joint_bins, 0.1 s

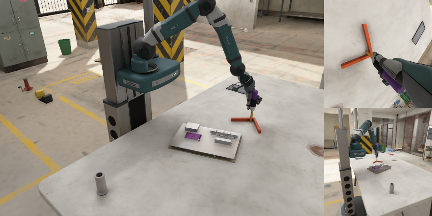R joints -40 50 107 -15 -110, 543 359 131, 86 -1 -50, -36 68 -64, 0, tips 73 91 79, 22 54 86, 5 44 73. Torso joints 716. Base. Camera 968 -932 815, -58 66 -48, 77 64 -4

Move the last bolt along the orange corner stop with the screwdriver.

128 129 127 128 128 0 128 128 128 128 128 128 128 128 128 128 128 128 128
